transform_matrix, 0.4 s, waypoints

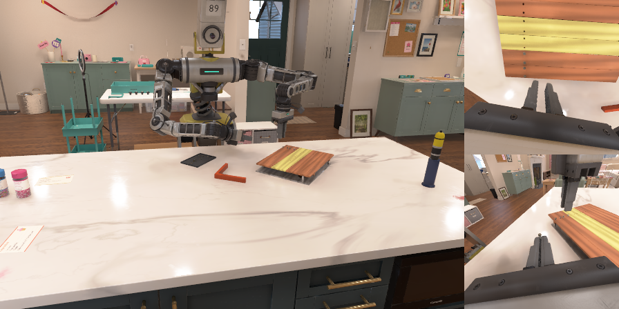R 361 129 101, -36 87 -32, 89 43 16, 2. L 381 281 114, -1 -1 -100, 56 -83 0, 15. Base. Camera 1789 -300 559, -91 22 -34, 23 97 2
right matrix: -0.277 0.889 -0.364 0.361 0.231 0.429 0.873 0.129 0.933 0.158 -0.325 0.101; gripper: 0.002
left matrix: 0.831 0.556 -0.005 0.381 0.556 -0.831 -0.006 0.281 -0.008 0.002 -1.000 0.114; gripper: 0.015
base: 0.000 0.000 0.000

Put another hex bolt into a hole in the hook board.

right matrix: -0.062 0.928 -0.367 0.359 0.144 0.372 0.917 0.179 0.988 0.004 -0.157 0.099; gripper: 0.000
left matrix: 0.917 0.398 -0.004 0.368 0.398 -0.917 -0.003 0.208 -0.005 0.001 -1.000 0.142
